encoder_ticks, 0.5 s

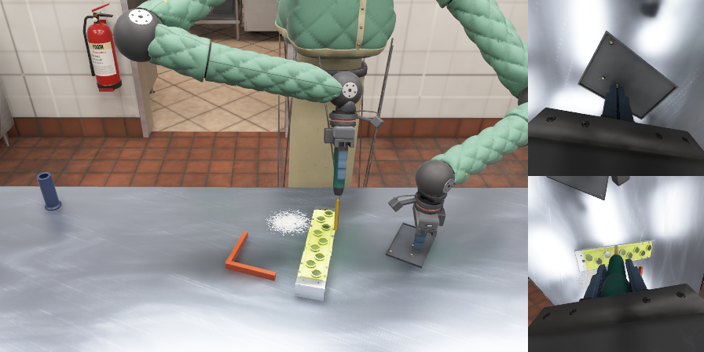R joints 79 35 -108 125 -135 80 11, 612 -43 205, 39 -1 -92, 92 -3 39, 34. L joints 36 39 -63 101 49 -86 135, 673 170 23, 1 -1 -100, -99 16 -2, 2. Torso joints 847. Base. Camera 1618 -222 877, -83 -1 -56, -1 100 0
2945,2446,822,3472,507,2953,2176,34,2460,2489,1330,3202,2600,1072,3581,2,847,0,0,2048

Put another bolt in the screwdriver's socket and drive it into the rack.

2920,2552,915,3439,667,2747,2120,0,2431,2473,1429,3220,2746,1170,3586,0,848,0,0,2048
